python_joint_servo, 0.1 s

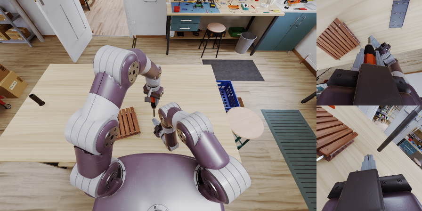R joints -31 77 38 84 0 -93 -41, 442 36 872, 83 49 -29, 54 -55 63, 2. L joints -21 30 20 90 0 41 -5, 460 38 1077, -1 1 -100, -43 -90 0, 31. Torso joints 846. Base. Camera 14 2 1709, 55 1 -83, 2 -100 0
right.servo_j([-0.538, 1.345, 0.668, 1.465, 0.001, -1.621, -0.720])
right.gripper.move(0.002)
left.servo_j([-0.363, 0.519, 0.341, 1.570, -0.002, 0.710, -0.080])
left.gripper.move(0.031)
torso.move(0.846)
base.move(0.000, 0.000, 0.000)

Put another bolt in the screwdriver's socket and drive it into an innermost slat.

right.servo_j([-0.539, 1.379, 0.699, 1.435, -0.003, -1.726, -0.442])
right.gripper.move(0.000)
left.servo_j([-0.362, 0.517, 0.340, 1.571, -0.002, 0.711, -0.080])
left.gripper.move(0.000)
